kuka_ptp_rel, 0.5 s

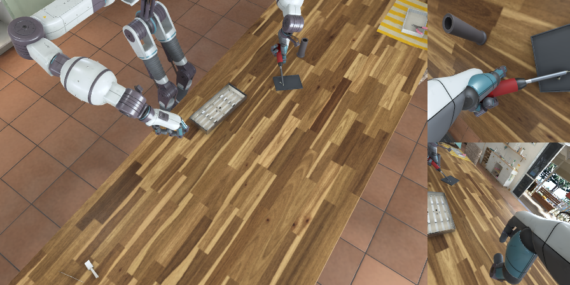R joints 70 96 -65 104 109 -44 -30, 558 -581 284, 0 0 -100, 86 51 0, 17, tips 25 32 133, 26 85 135, 9 55 93. L joints 91 50 -103 96 92 -80 112, 565 224 61, -49 -56 -67, -9 -73 68, 0, tips 85 -117 98, 31 -41 84, 7 -42 72. Torso joints 522. Base. Camera 1125 -1093 1469, -30 42 -86, 82 58 0

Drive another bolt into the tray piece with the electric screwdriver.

L: PTP_REL {A1 -0.05, A2 -1.93, A3 0.57, A4 -1.90, A5 0.43, A6 -0.50, A7 0.02}
